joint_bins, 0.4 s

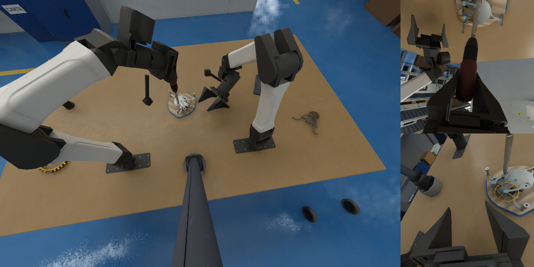R joints 14 21 115 71 39 73, 261 -85 91, -47 69 -56, 88 41 -23, 75. L joints 46 -12 102 41 90 0, 316 40 226, 53 -53 -66, 71 71 0, 34. Camera -103 -9 621, 38 -6 -92, -15 -99 0

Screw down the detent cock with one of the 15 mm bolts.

128 128 128 128 128 128 254 128 128 132 125 128 128 83
